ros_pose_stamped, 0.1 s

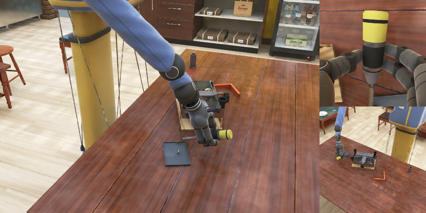R 724 -557 80, 36 38 -85, 9 -92 -38, 31, tips 0 -26 177, 15 27 178, -15 27 178. Base. Camera 874 -1565 757, -30 82 -48, 94 35 1
pose: {position: {x: 0.7235, y: -0.5566, z: 0.0798}, orientation: {x: -0.962, y: -0.008, z: -0.187, w: 0.198}}
gripper: {position: 0.0307}
thumb: {thumb_x: 0.0000, thumb_y: -0.0264, thumb_z: 0.1765}
index: {index_x: 0.0152, index_y: 0.0267, index_z: 0.1777}
middle: {middle_x: -0.0152, middle_y: 0.0269, middle_z: 0.1780}
base: {forward: 0.0000, left: 0.0000, turn_left: 0.000}

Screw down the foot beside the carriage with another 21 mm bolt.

pose: {position: {x: 0.7225, y: -0.5613, z: 0.0762}, orientation: {x: -0.944, y: -0.030, z: -0.186, w: 0.272}}
gripper: {position: 0.0158}
thumb: {thumb_x: 0.0000, thumb_y: -0.0061, thumb_z: 0.1693}
index: {index_x: 0.0152, index_y: 0.0099, index_z: 0.1719}
middle: {middle_x: -0.0152, middle_y: 0.0095, middle_z: 0.1723}
